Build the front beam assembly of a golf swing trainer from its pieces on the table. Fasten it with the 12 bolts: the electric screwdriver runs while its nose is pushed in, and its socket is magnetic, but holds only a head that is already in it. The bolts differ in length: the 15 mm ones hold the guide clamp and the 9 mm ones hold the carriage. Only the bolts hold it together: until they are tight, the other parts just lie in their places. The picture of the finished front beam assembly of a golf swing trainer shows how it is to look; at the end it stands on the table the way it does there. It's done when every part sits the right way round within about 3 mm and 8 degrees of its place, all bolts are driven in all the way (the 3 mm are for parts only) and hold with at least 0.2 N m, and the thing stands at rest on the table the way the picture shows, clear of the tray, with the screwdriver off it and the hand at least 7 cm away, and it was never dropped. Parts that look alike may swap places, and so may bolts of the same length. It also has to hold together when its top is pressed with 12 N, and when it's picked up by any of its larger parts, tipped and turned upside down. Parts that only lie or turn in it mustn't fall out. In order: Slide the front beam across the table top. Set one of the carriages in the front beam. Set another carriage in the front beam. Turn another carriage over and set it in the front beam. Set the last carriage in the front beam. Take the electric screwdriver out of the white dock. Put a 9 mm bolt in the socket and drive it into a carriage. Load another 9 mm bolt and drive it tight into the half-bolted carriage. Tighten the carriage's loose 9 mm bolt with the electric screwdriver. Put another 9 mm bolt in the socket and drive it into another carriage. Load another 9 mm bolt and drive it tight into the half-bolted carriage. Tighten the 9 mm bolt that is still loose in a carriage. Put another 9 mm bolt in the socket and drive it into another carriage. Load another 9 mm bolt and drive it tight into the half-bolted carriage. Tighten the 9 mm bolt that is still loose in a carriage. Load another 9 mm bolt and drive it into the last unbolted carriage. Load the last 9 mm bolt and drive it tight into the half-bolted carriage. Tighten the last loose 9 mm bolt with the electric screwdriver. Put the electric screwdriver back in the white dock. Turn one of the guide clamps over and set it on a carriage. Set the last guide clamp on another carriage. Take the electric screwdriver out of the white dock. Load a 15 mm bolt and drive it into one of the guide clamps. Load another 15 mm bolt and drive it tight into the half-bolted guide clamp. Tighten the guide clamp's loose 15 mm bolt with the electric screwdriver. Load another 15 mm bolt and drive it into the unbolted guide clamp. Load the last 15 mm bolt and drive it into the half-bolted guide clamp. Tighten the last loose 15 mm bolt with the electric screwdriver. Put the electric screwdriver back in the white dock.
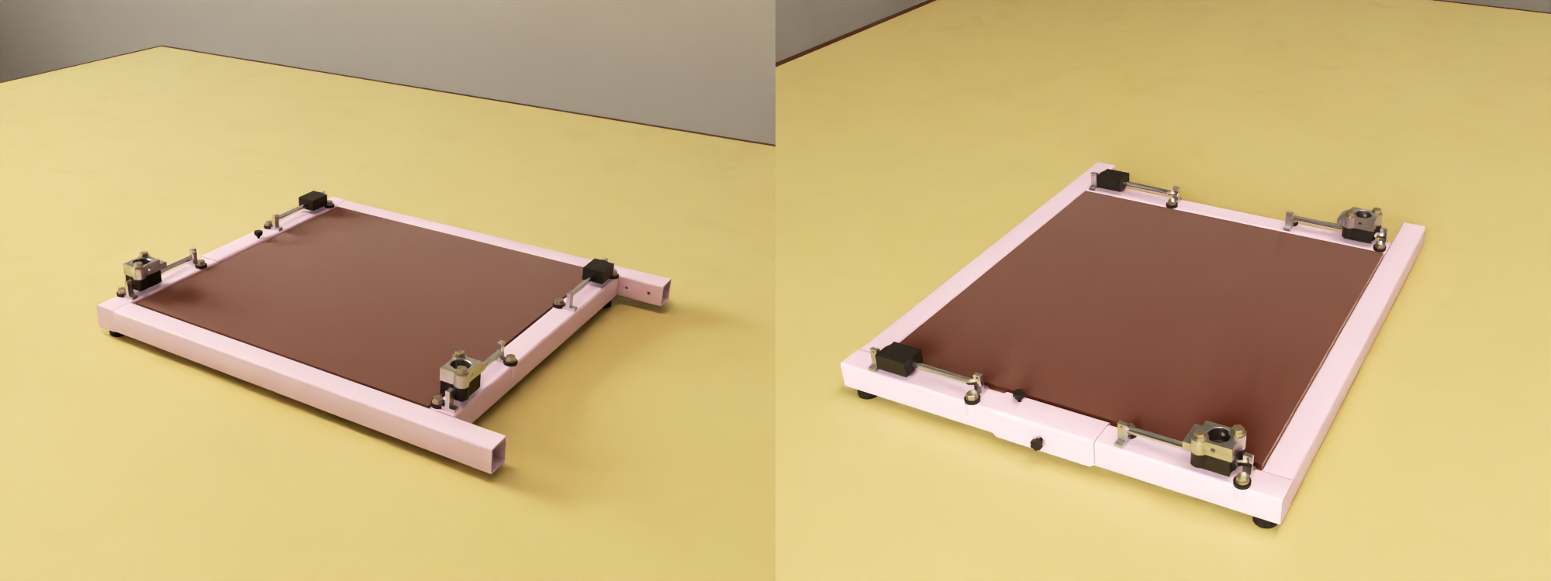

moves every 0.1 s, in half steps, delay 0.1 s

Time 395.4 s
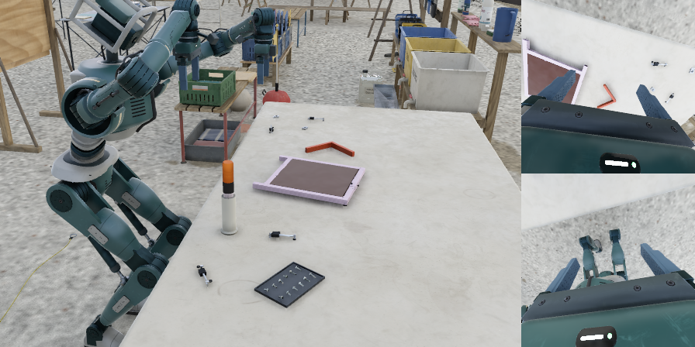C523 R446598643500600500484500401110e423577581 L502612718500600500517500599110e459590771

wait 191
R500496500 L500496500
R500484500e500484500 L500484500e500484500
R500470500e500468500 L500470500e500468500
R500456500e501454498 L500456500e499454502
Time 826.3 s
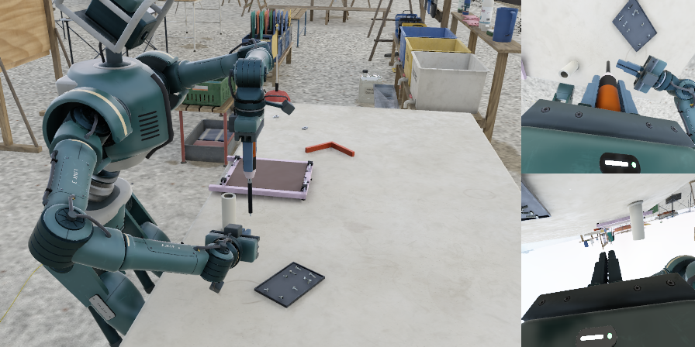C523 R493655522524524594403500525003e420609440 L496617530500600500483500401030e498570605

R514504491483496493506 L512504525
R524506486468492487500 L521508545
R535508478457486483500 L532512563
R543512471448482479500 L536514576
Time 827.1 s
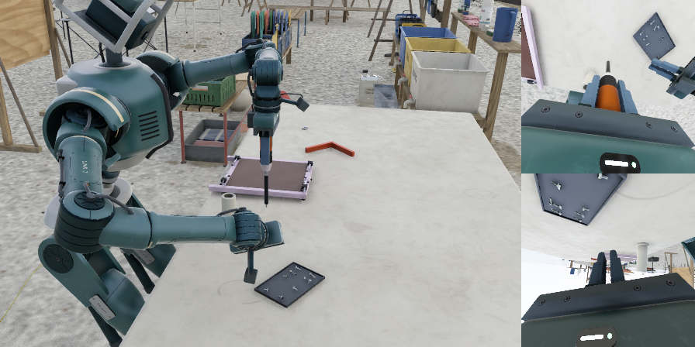C523 R507659513517569570405529494009e435601442 L507622555500600500483500401030e502574632

R550522463440466488500 L535516587
R542528464441464491500 L522514585
R536536467444462495500 L507512583
R533540468445460500500 L490506586
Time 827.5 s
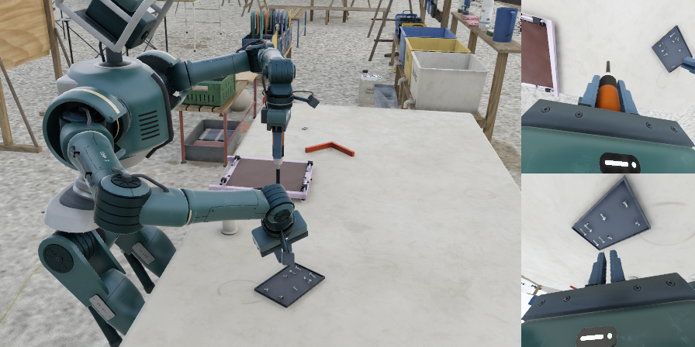C523 R517665505509592538413526457009e450597449 L514626573500600500483500401030e499577649

R531540471449460502500 L475500589
R527532476458466502500 L467498591
R518522483469476503500 L462498591
R510514490482486504500 L460502590
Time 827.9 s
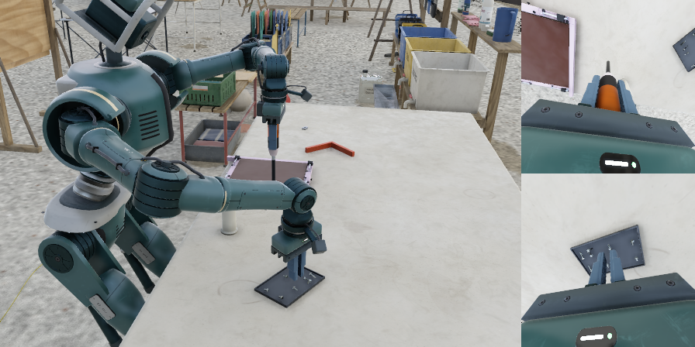C523 R523672499502600506428505430009e462596459 L508627593500600500483500401030e491579668

R505508496490492501500 L460504590
Re504492505 L461506588
L461504588
L460500590
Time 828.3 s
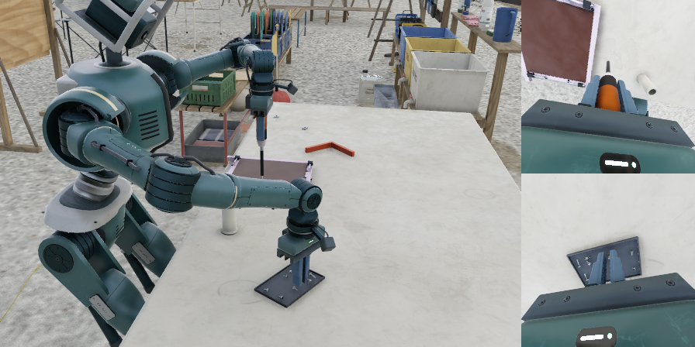C523 R524673498500600499432500426009e464595461 L500628612500600500483500401030e477582686

L459500592
L459500592
L459502592
L463500589
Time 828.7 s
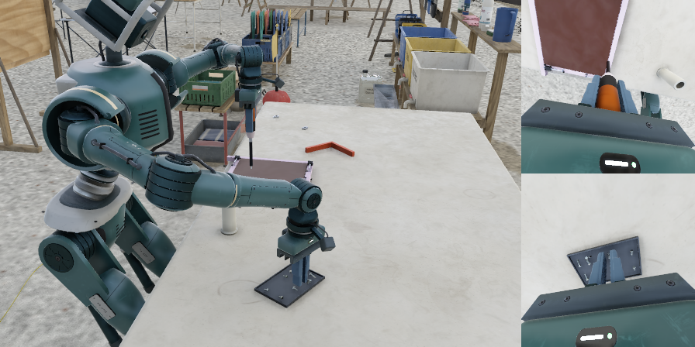C523 R524674498500600499432500427009e464595461 L491628632500600500483500401030e455587699

L464500587
L465502586e395530523
L463506585
L463508585
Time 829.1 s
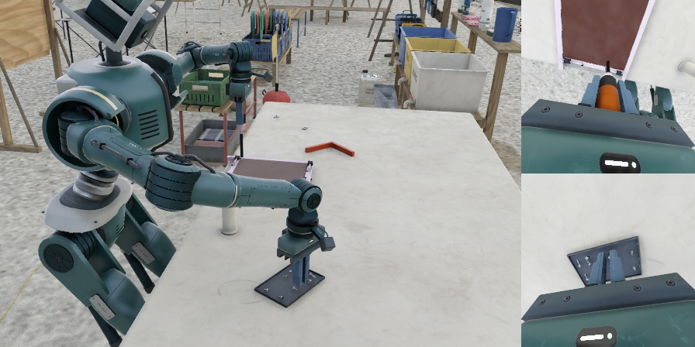C523 R524674498500600500432500427009e464596461 L483629651500600500483500401030e431593704

L463510580e399524498
Re502494501 L466518571
L474524556e427504488
Re500496500 L485526535
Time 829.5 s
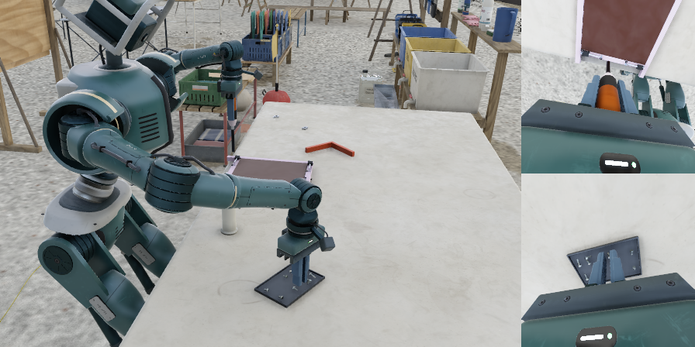C523 R524674498501600499432500427009e464594461 L476633667500600500483500401030e412597703

L494524519e473492495
L499518506
L502506501
hold
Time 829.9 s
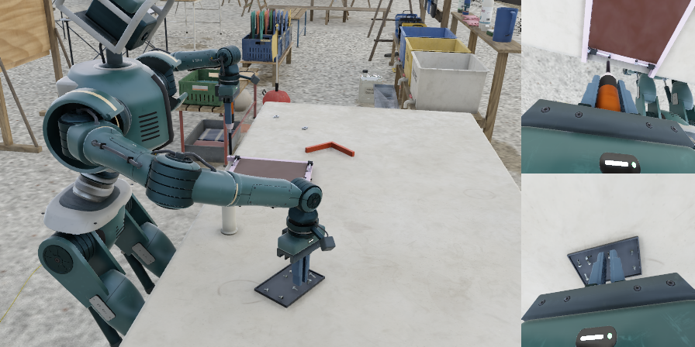C523 R524673498500600499432500427009e464594461 L474637670500600500483500401030e408596702

hold
L500498500
hold
hold
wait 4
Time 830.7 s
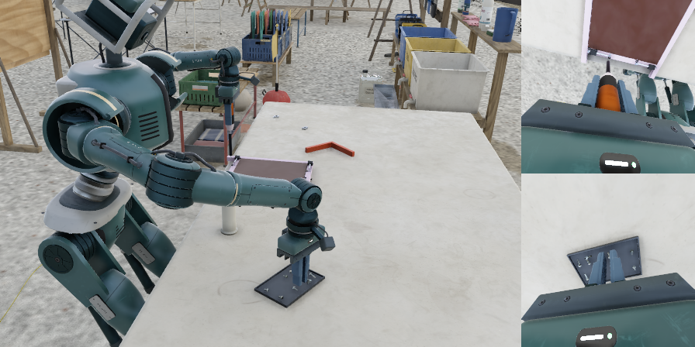C523 R524674498500600499432500427009e464594461 L475637671500600500483500401030e408596702

hold
hold
hold
hold
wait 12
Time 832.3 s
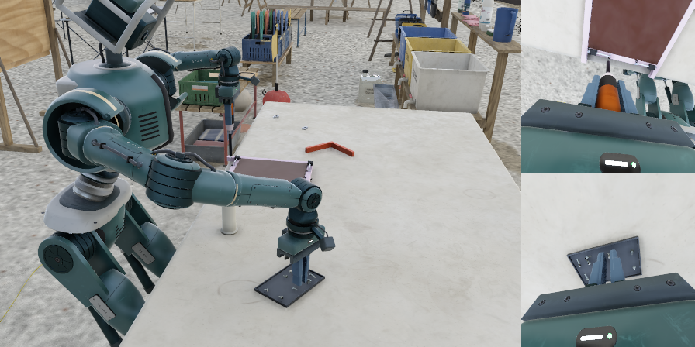C523 R524674498500600499432500427009e464594461 L475637671500600500483500401030e408596702

hold
hold
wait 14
L501500498
L504504497
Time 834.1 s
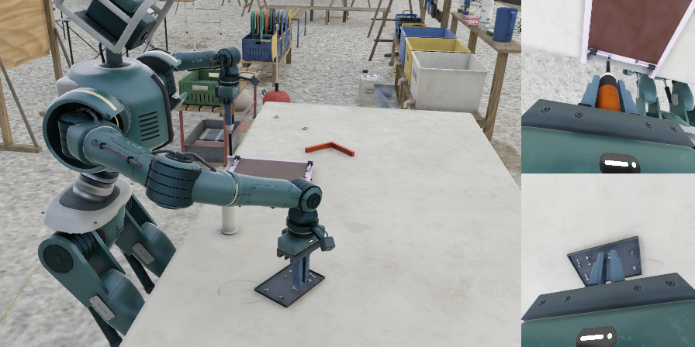C523 R524674498500600499432500427009e464594461 L475638670500600500483500401030e408596702

L504512497
L505516498
L504518497
L502516496
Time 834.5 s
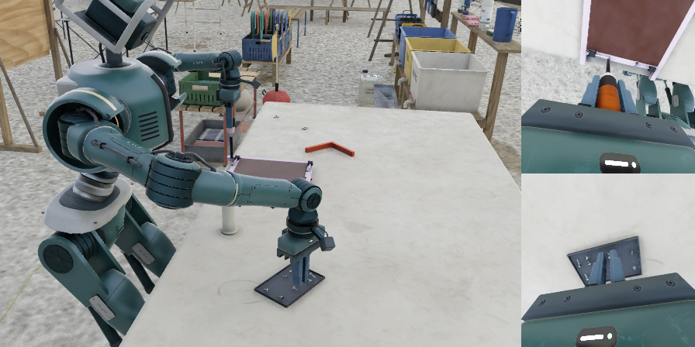C523 R524674498500600499432500427009e464594461 L476641670500600500483500401030e409595703

L501510498
L501506498
hold
hold
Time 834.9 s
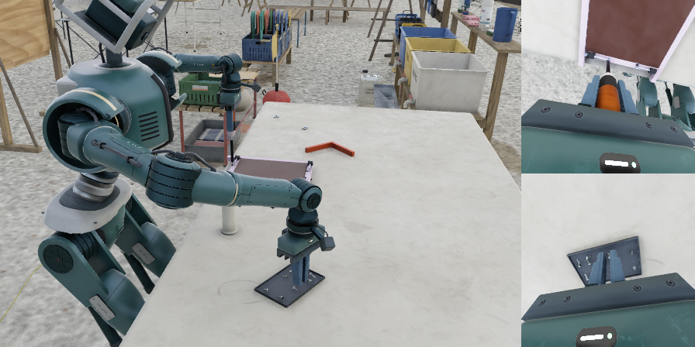C523 R524674498500600499432500427009e464594461 L476643670500600500483500401030e409595703

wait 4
L500500500
L502502501
hold
L500500500
hold
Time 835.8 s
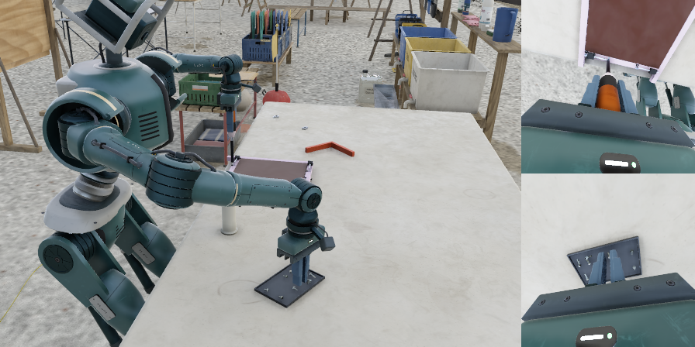C523 R524674498500600499432500427009e464594461 L476643670500600500483500401030e409595703

L500500500
hold
L500500500
L500500500
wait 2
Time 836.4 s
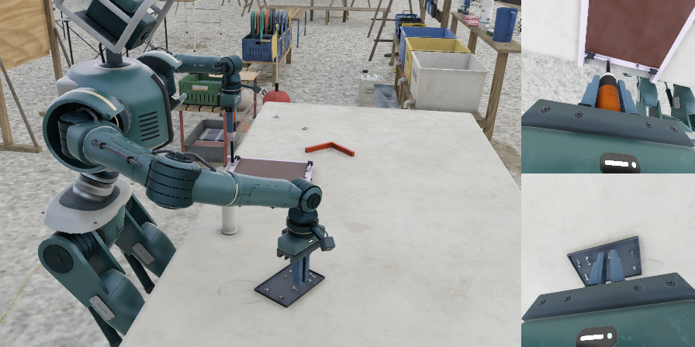C523 R524674498500600499432500427009e464594461 L476644670500600500483500401030e409595703

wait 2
Le496438498
hold
L500500500
L502502501
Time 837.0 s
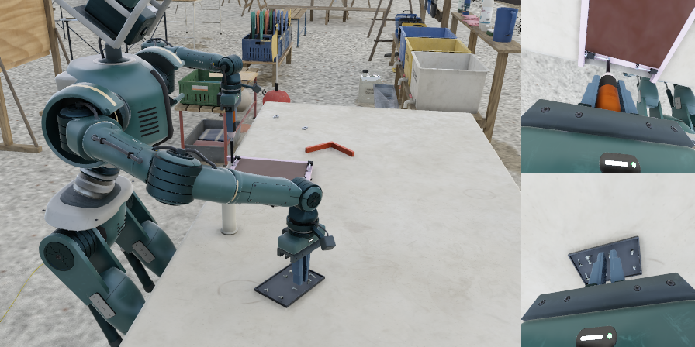C523 R524674498500600500432500427009e464593461 L476644670500600500483500401030e409587703

hold
hold
L499500502
L497500501
L498500499
